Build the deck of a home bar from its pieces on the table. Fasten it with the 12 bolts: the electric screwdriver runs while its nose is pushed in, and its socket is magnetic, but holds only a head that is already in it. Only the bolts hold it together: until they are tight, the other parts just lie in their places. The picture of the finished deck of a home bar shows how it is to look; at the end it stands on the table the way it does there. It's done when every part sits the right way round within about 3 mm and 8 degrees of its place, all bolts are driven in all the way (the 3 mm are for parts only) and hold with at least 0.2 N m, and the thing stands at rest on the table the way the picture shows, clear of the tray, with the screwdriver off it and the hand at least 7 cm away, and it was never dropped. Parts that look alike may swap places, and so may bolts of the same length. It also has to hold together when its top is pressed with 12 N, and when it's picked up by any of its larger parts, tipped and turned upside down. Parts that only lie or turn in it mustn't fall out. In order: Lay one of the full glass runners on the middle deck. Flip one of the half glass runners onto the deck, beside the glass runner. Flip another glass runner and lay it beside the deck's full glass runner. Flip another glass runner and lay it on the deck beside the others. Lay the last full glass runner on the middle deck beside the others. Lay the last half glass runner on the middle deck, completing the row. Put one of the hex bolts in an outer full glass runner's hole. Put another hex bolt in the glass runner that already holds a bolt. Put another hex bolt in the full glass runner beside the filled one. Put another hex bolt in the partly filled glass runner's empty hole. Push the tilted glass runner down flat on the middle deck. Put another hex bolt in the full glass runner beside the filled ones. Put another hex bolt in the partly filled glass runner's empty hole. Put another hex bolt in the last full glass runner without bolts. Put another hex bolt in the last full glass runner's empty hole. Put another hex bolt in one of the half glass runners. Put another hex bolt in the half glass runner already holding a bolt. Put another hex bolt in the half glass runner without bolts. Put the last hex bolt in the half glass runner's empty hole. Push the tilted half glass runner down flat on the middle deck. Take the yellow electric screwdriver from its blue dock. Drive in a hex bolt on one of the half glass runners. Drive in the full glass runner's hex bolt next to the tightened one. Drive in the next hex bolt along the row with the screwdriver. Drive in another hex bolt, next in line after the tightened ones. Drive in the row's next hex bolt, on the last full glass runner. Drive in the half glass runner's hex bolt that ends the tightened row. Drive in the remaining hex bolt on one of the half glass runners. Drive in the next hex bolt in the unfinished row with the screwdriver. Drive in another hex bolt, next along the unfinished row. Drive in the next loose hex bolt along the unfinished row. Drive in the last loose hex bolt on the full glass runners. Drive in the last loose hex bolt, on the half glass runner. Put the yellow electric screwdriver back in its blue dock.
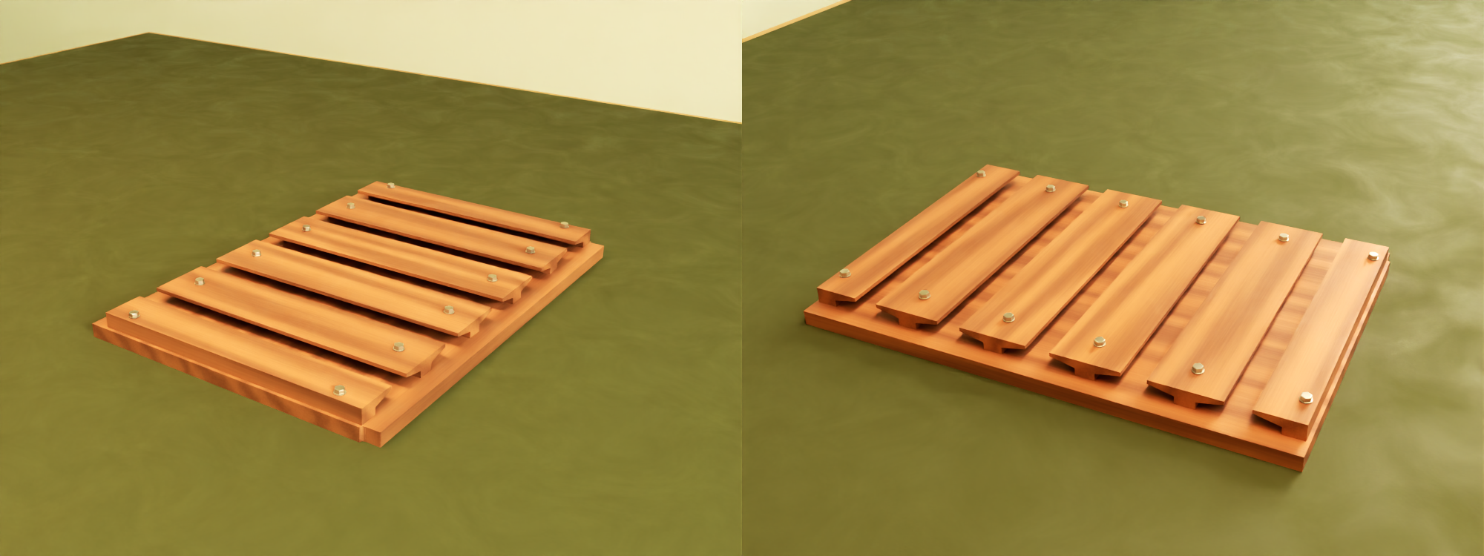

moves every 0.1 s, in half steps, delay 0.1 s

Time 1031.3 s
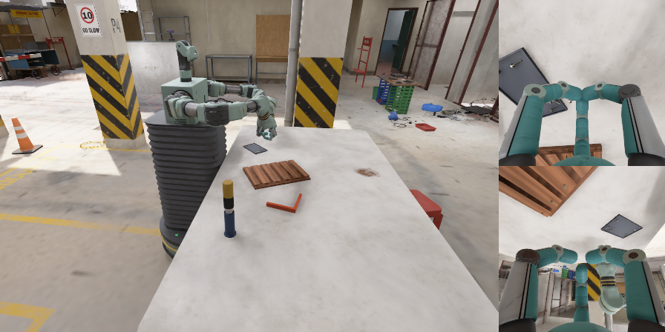C527 R529624585525582551441471575014t500485633i512507633m487507633e469571501 L535661655499600495574504568000t500508631i507496631m493496631e504595722

L509478370451474538500
R500500510 L507482368451474538500
R505504520 L505484368451474538500
R514512541 L507486368450474540500
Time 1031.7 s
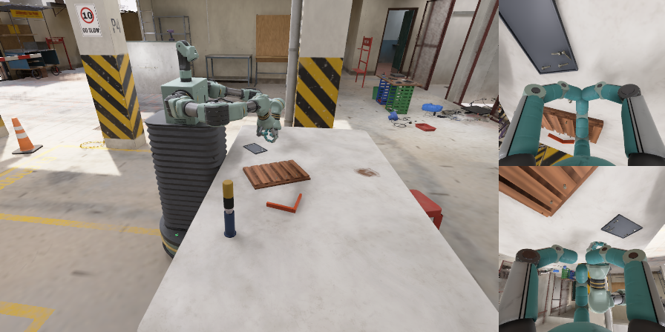C527 R529624585525582551441471575014t500485633i512507633m487507633e469571501 L536658635482593469560536572000t500508631i507496631m493496631e507601713

R526518559 L509484370451474538500
R533530575 L509486380455476536500
R537538583 L508488394459478532500
R533546577e558524564 L505490418467482525500
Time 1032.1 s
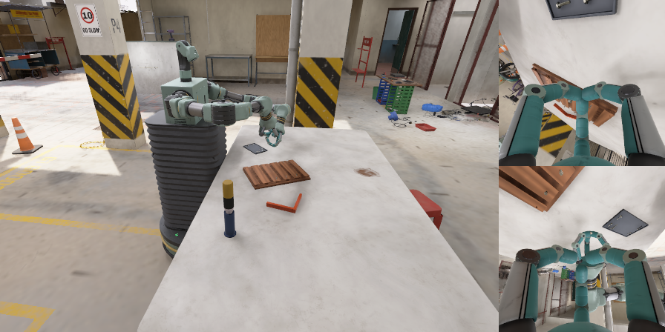C527 R533627594525582551441471575014t500485633i512507633m487507633e475572506 L537656614470578445541563566000t500508631i507496631m493496631e508611701

R528546565502500498500 L502492440475486519500e498532460
R520540547 L499494464
R513528533
hold
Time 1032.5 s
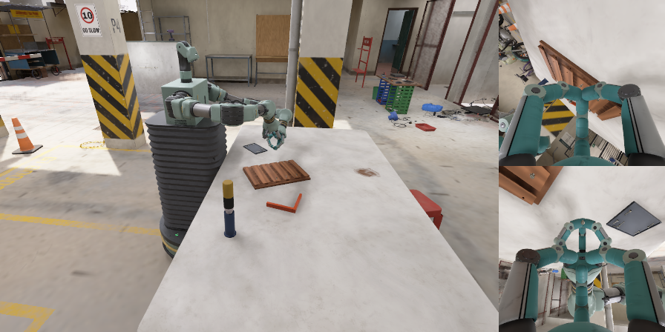C527 R538635604525582552440471575014t500485633i512507633m487507633e483575516 L538655604467566433529575559000t500508631i507496631m493496631e508617694

R500510508 L498498498498498500500
hold
hold
hold
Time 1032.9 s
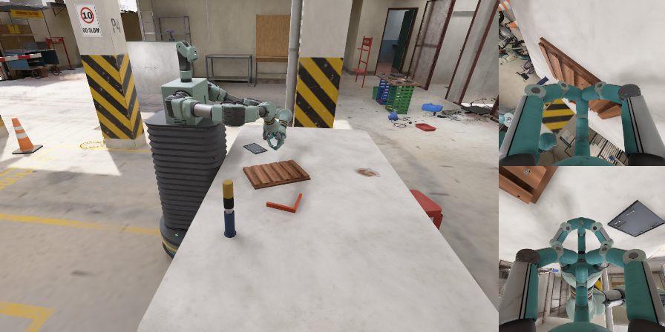C527 R538636605525582552441471575014t500485633i512507633m487507633e484576517 L538655604467566432529575559000t500508631i507496631m493496631e508617694

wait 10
R496504498
R494516494
R490534488498500500500
R489550482
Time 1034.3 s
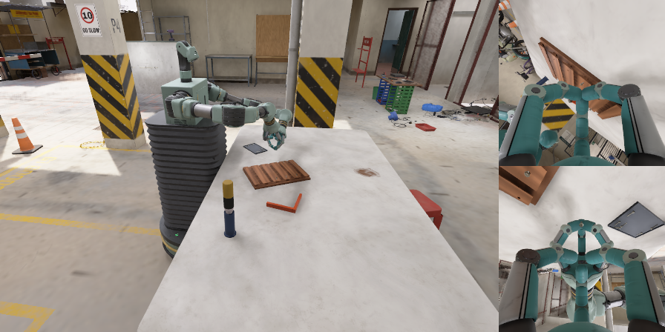C527 R538637604525582552440471575014t500485633i512507633m487507633e484577517 L538655604467566432529575559000t500508631i507496631m493496631e508617694

R489560484
R492560490
R498552502
R502540508
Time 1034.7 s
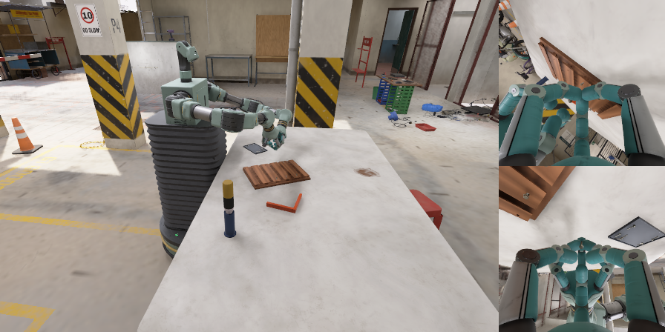C527 R537646602525582551440471575014t500485633i512507633m487507633e483582515 L538655604467566432529575559000t500508631i507496631m493496631e508617694

R502530512
R502520510
R500512508
hold
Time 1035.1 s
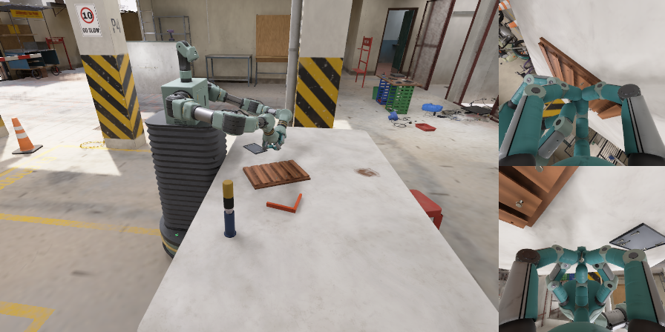C527 R538652603525582551441471575014t500485633i513507633m487507633e484586517 L538655604467566432529575559000t500508631i507496631m493496631e508617694

hold
hold
Lt500498499
Ri501501500
R498496502
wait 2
Rt500503500i498500500m503499500
Rt500502499i498499499m503499498
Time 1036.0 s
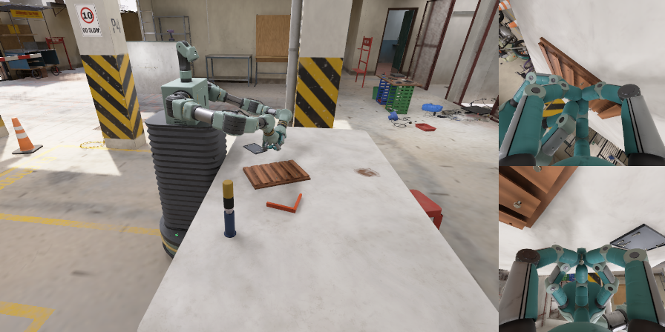C527 R538652603525582551441472575015t500484633i514507632m487507633e484586517 L538655604467566432529575559000t500508632i507496631m493497631e508617694

Rt500504497i494497497m506497496
Rt500506496i491495494m509495494
Ri493496496m507496496
hold
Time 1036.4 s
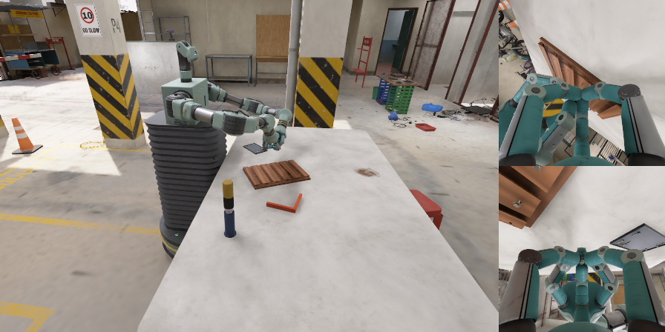C527 R538652604525582551440472575004t500489630i509505630m492505630e484586517 L538655604467566432529575559000t500508632i507496631m493497631e508617694

Ri496498498
Rt500505498i495497497m505497497
hold
Rt500503499i496498498m504498498
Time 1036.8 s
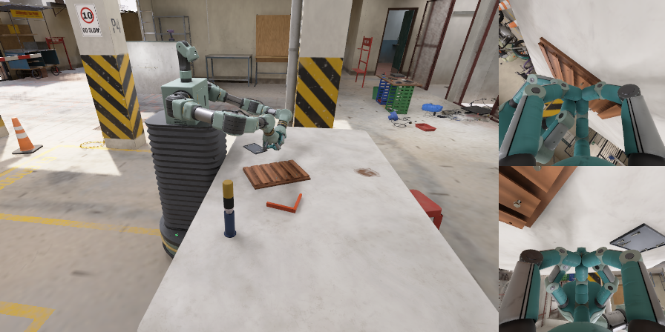C527 R538652604525582551440472575001t500490630i508504629m494503629e484586517 L538655604467566432529575559000t500508632i507496631m493497631e508617694

Rt500500501i499499500m501500500
hold
hold
hold
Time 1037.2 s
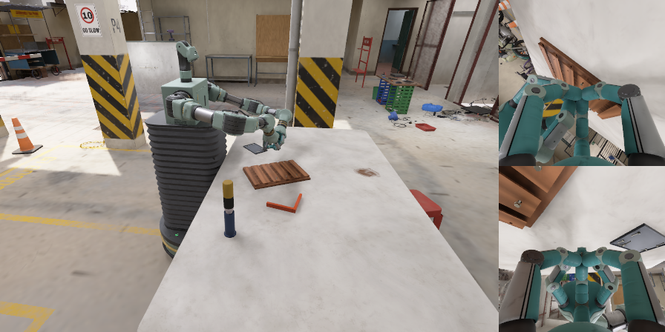C527 R538652603525582551441472575001t500491631i508504630m494503630e484586517 L538655604467566432529575559000t500508632i507496631m493497631e508617694

hold
hold
hold
hold
Rm501499499
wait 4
Ri499500500
hold
hold
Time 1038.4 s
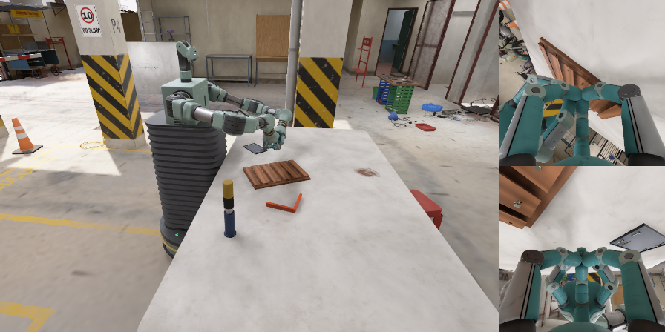C527 R538652603525582551441472575001t500490631i508504630m494503630e484586517 L538655604467566432529575559000t500508632i507496631m493497631e508617694

Rt500502500i498499500m503499498
hold
hold
hold
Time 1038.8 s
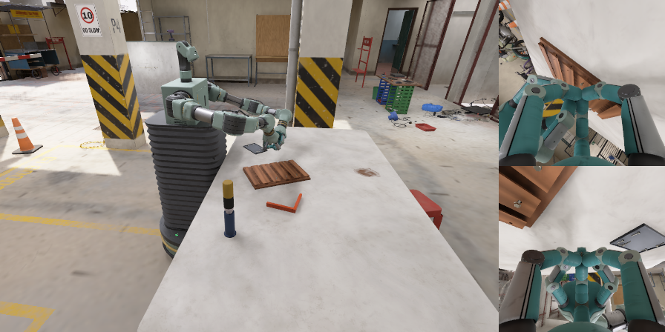C527 R538652603525582551441472575001t500491631i507505631m494504630e484586517 L538655604467566432529575559000t500508632i507496631m493496631e508617694

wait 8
Rm504499497
hold
Rt500501500 Lt500499499i498501499m502501499
Lt500499500i499500500m501500500
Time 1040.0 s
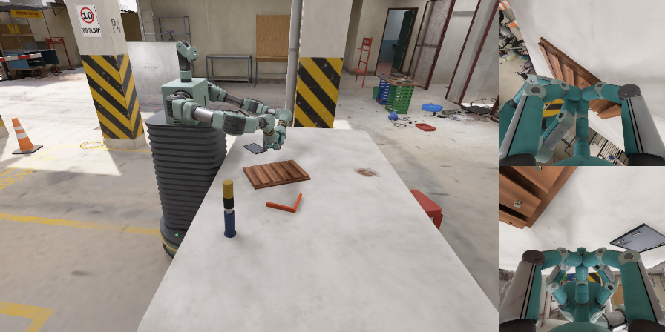C527 R538652603525582551441472575001t500491631i507505631m494504631e484586517 L538655604467566432529575559000t500508632i507496631m493496631e508617694

Ri499499500m504498497 Lt500501500i501499500m499499500
Lt500502500i502499500m498499500
hold
hold
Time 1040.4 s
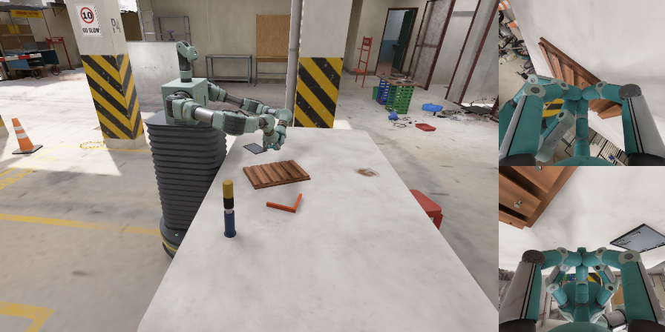C527 R538652603525582551441472575001t500491631i508504631m494504631e484586517 L538655604467566432529575559002t500509632i508496631m492496631e508617694

hold
hold
L498500502t500503500i502498500m498498500
R498496500 L498502504m497498500
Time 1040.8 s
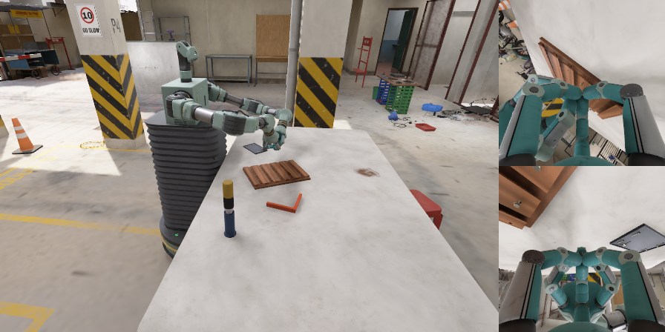C527 R538652604525582551441472575001t500491631i508504631m494504631e484586517 L538655604467566432529575559004t500510632i509496631m491496631e508617694

R496494498 L500504506t500502500i502498500
R496492498 L500506508m499499500
R494488494 L502504512i501499501m500500501
R492482492 L505498518t500501500m500500501
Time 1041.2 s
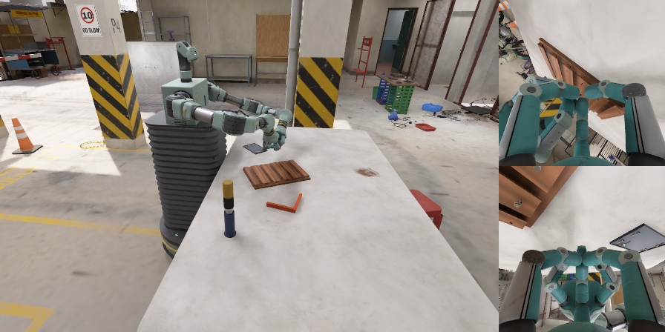C527 R538652603525582551440472575001t500491632i508504632m494504631e484586517 L538656605467566432529575559010t500513632i511494631m489494631e507617695

R492480490 L509492524t500501501m500499501
R492484492 L511484528m499499501
R492488490498500502500i498499499 L511480530
R491492486494500504500 L511476526
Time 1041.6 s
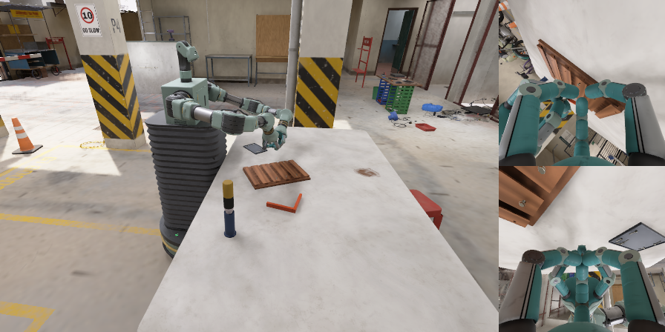C527 R537649602525582551440472575001t500491632i508504632m494504631e483585515 L539655608467566432529575559011t500514633i512493632m489493632e507617696

R487494479488500506500 L505478524502504496500
R481496471484500507500 L493486518506512492500i501500501
R475498463478500511500 L475496517513526480500
R472498455471500515500 L455504518521544469500
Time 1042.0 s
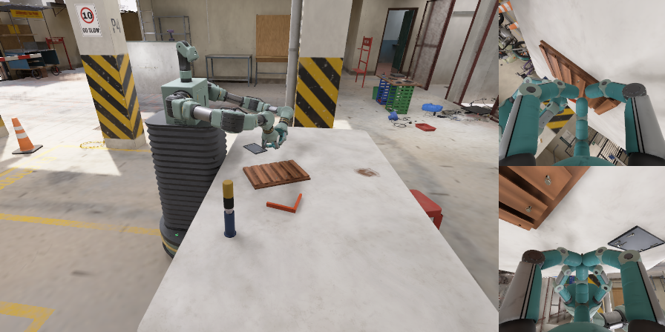C527 R535649599523585547441474576001t500491632i508504631m494504631e483582515 L541653612467567433531574559012t500514633i512493632m488493633e508614698

R470500447465500517500 L435508524530562455500
R468506441459500520500 L417512527536580443500
R466514439457500520500 L405516532543590434500
R468520439457500520500 L399518534547596430500
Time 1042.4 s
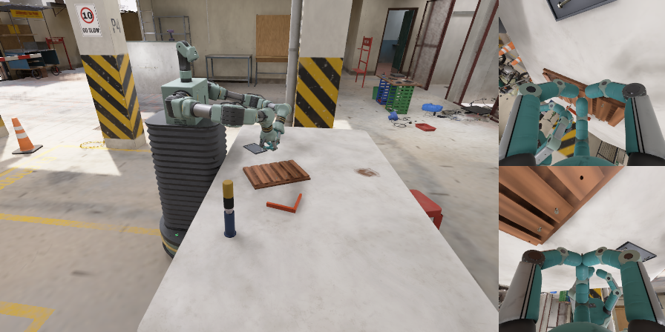C527 R531649591516593533443481580001t500491632i508504632m494504631e483576516 L533654615466581452560558556012t500514633i512494633m488493633e510608699

R470526443459500518500e519466535 L401522536545594432500
R472528449463500517500 L411526533540586437500
R476530455469500515500 L425530529534570449500
R479528465475500513500 L445534522525552463500
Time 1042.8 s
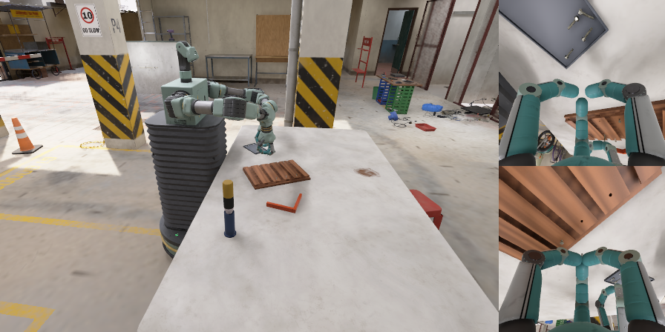C527 R526654581505599511444494583001t500491632i508504632m494504631e486569521 L517659622487599489597515521012t500514633i512494633m488493633e514595696

R483528473482500509500 L463536517517532477500
R487526483488500506500 L480538509508518488500
R492522492492500504500 L490534504
R496518496 L494528502
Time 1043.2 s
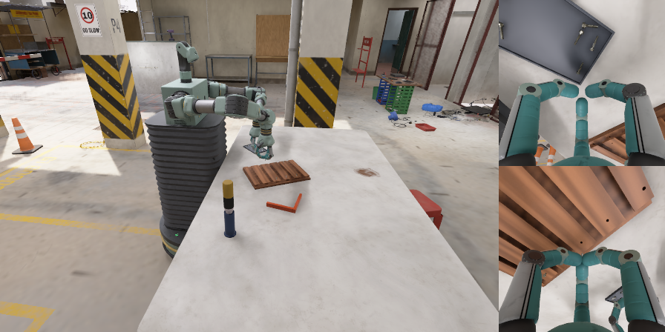C527 R524658576500600501444499583001t500491632i508504632m494504631e487570523 L512665624499600500600501504012t500514633i512494633m488493633e514595693

R498512500 L496518500
Ri498500499
hold
hold
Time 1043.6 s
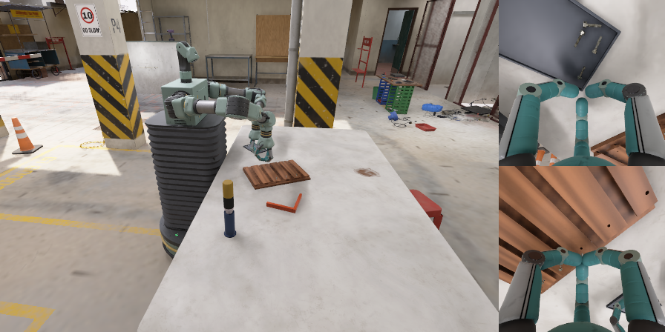C527 R523661576499600500444500583001t500491632i508504632m494504631e488571524 L512668624499600500600501503012t500514633i512494633m488493633e514597693

Ri498499499
L498498502
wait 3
R498498500498500500500
R498498500494500500500
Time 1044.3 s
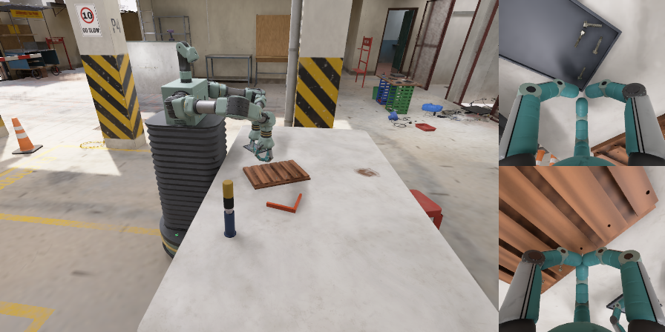C527 R523661576499600500444500583001t500491632i508505632m494504631e488571524 L512668624499600500600501503012t500514633i512494633m488493633e514597693

R498496502488500498500
R500496502482500497500
R500496502482500499500
R498496502486500499500
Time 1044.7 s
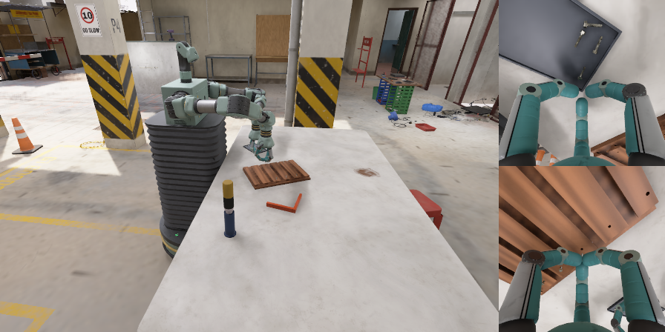C527 R523661576500600495444504583001t500491632i508505632m494504631e489570526 L512668624499600500600501503012t500514633i512494633m488493633e514597693

hold
hold
R498498500
hold
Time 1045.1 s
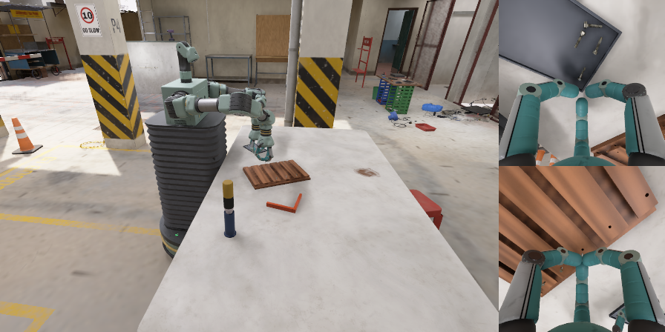C527 R524661576500599489444509583001t500491632i508505632m494504631e491568530 L512668624499600500600501503012t500514633i512494633m488493633e514597693

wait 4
R498500500
R496508500
R496516500t501500500
R496516500
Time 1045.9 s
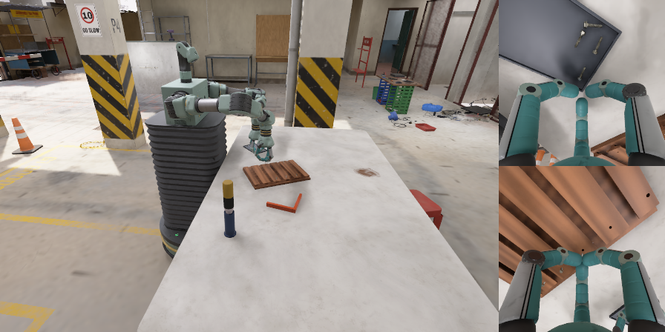C527 R524661576500599489444509583001t500491632i508505632m494504631e491568530 L512668624499600500600501503012t500514633i512494633m488493633e514597693

R498512500
R498506502
hold
hold
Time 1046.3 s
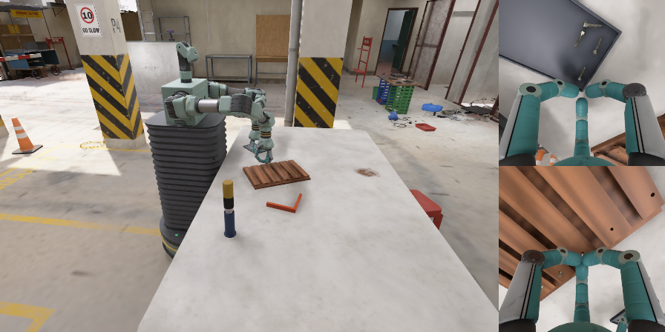C527 R523664576500599489444509583001t500491632i508505632m494504631e491570530 L512668624499600500600501503012t500514633i512494633m488493633e514597693

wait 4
R498498500
R498502500
R498504498
hold
R498502500
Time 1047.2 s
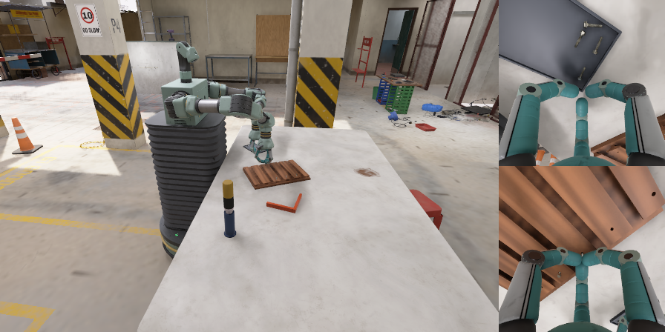C527 R523664576500599489444509583001t500491632i508505632m494504631e491571530 L512668624499600500600501503012t500514633i512494633m488493633e514597693

hold
hold
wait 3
Ri499499499m502499498
Ri499500500m501500500
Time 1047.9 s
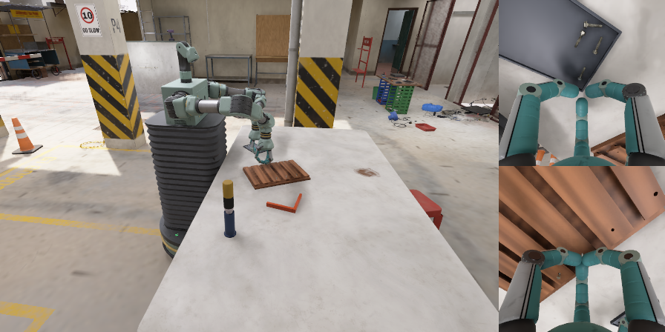C527 R523665576500599489444509583001t500491632i508505632m494504631e491571530 L512668624499600500600501503012t500514633i512494633m488493633e514597693

Ri499500500m501500500
Ri499500500m501500500
Rt500499500i501500500m499500500
Rt500498500
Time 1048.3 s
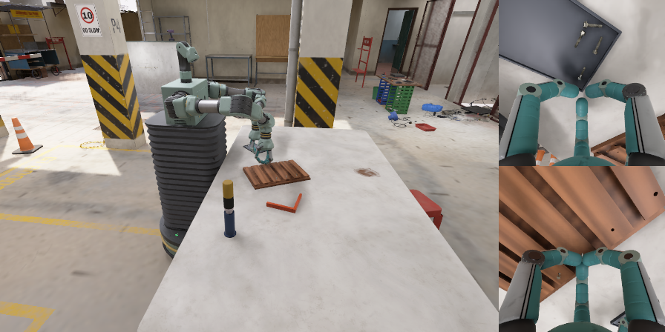C527 R523665576500599489444509583001t500491632i508505632m494504631e491571530 L512668624499600500600501503012t500514633i512494633m488493633e514597693

Rt500495500i504502499m496502499
Rt500496500m495503499
Ri503502501m495503501
Rt500499501
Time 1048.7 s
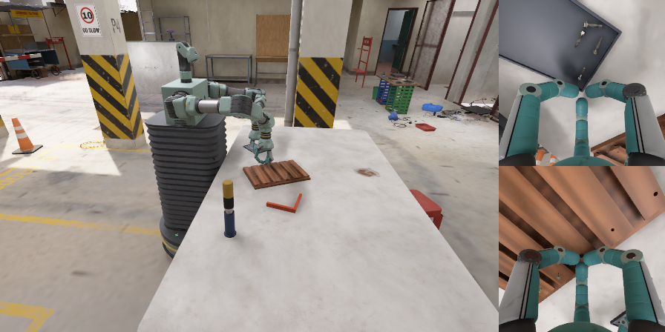C527 R523665576500599489444509583008t500487632i511506631m491505630e491571530 L512668624499600500600501503012t500514633i512494633m488493633e514597693

Rt500499501i501501501
Rm499501501
hold
hold
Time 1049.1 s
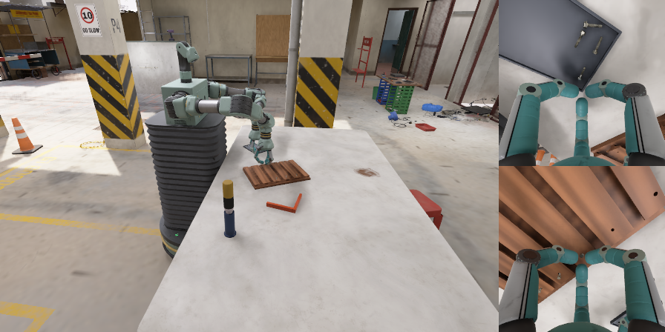C527 R523665576500599489444509583012t500485633i512507632m488507632e491571530 L512668624499600500600501503012t500514633i512494633m488493633e514597693

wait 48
R498496500 L498498500500500498500
R498484500 L500498506496502494500
R498468500 L501498514490502490500
R496438500 L503500524485504485500
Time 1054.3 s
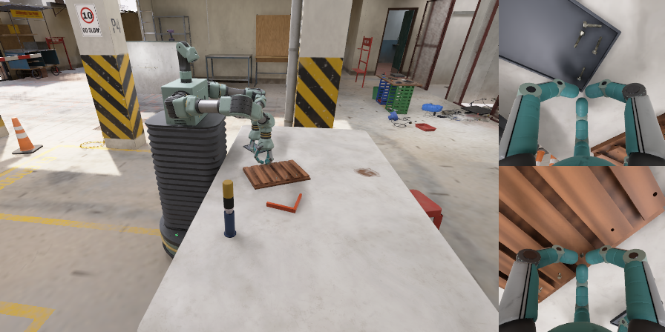C527 R524663576500599489444509583013t500485633i512507632m488507632e491570530 L512668625502600498600499502012t500514633i512494633m488493633e514597695

R496412502 L503502530483504483500
R496406502 L503506524485504485500
R498416502 L501512516
R498444500 L500514508
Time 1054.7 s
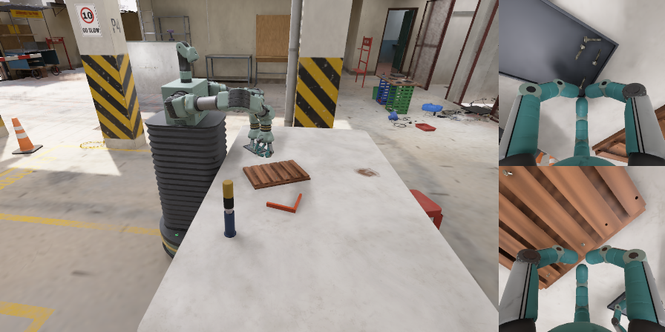C527 R523652576501599489445509583013t500485633i512507632m487507632e489564529 L513669628508599491600492501012t500514633i512494633m488493633e512598701

L500514502
L500510500
L498508500t500497500i498501500m502501500
Lt500498498i497501498m503502498
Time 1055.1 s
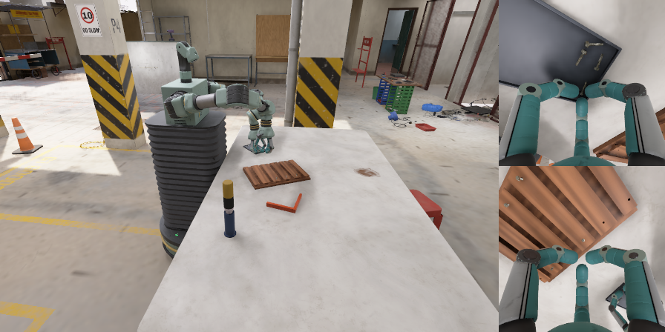C527 R523647576500599489444509583013t500485633i512507632m487507632e488560528 L513671629509599490600491501012t500514633i512494633m488493633e511600703

L498502500500498500500t500497498i495502497m505503497
L498500500t500496498i495502497m505503497
L498498500500500500500i496502498
L498496500
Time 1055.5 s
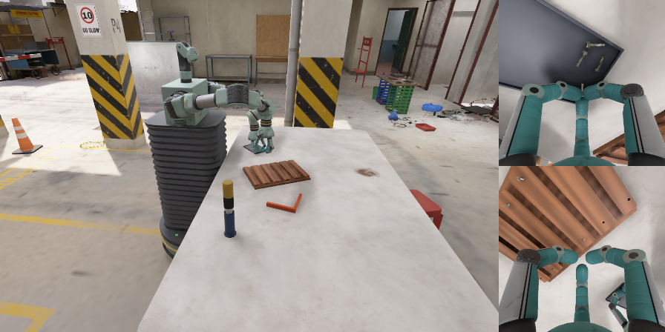C527 R523647576500599489444509583013t500485633i512507632m487507632e488560528 L513672629509599490600491502002t500510631i508495630m493496630e511601703

L498496500500500500500t500498499i497502499m502501499
hold
L498498500500500500500m503501499
L498498502500502500500t500497499i496502498
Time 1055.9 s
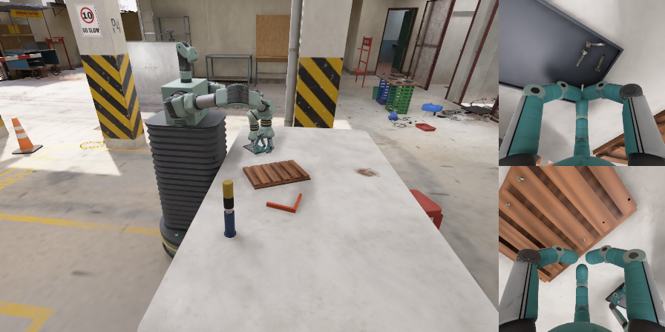C527 R523647576500599489444509583013t500485633i512507632m487507632e488560528 L513672629509599490600491501002t500509631i507496631m493496630e511601703

L498498508
L500500512504502504500m503502499
L501500516510500508500i496503497
L501502514516500513500
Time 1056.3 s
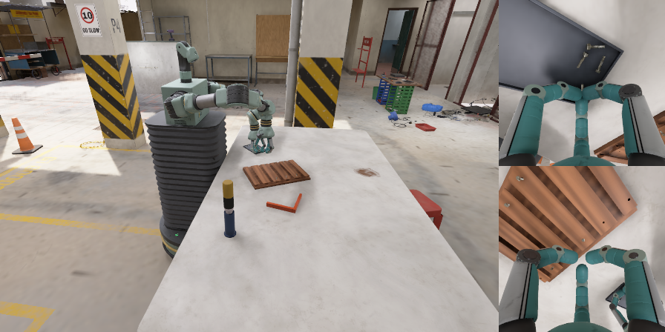C527 R523647576500599489444509583013t500485633i512507632m487507632e488560528 L513672629509599490600491500001t500509632i507495631m493496631e511601704

L502502510519500517500
hold
hold
L498498502504500504500
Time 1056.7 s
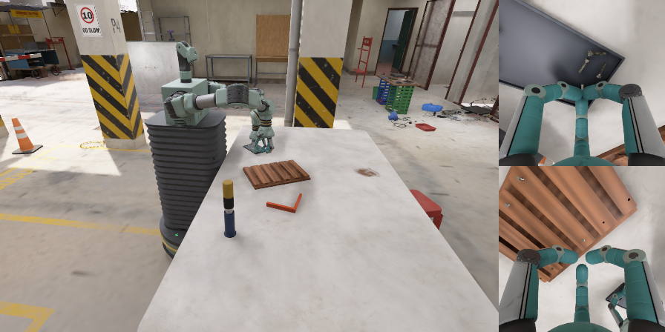C527 R523647576500599489444509583013t500485633i512507632m487507632e488560528 L514672631501600498600499500001t500509632i507496631m493496631e512598701

L498494502t500497498
L498488502
L498480502
hold
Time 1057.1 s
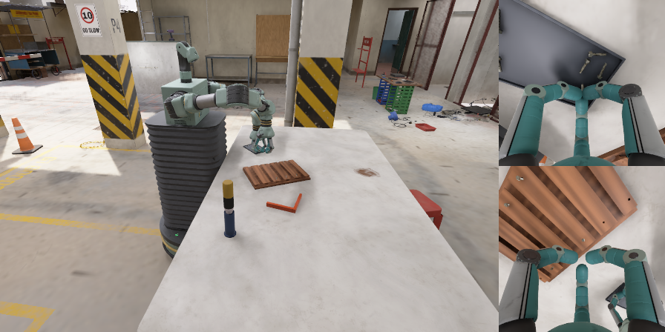C527 R523647576500599489444509583013t500485633i512507632m487507632e488560528 L514671631500600499600500500001t500509632i507496631m493496631e512598700

hold
L498492500m502502498
hold
L498496500
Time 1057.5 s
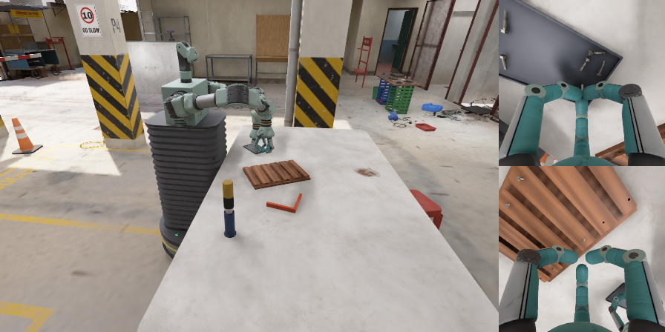C527 R523647576500599489444509583013t500485633i512507632m487507632e488560528 L514669631500600499600500500001t500509632i507496631m493496631e512597700

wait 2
Li496503496
hold
Lm502501499
hold
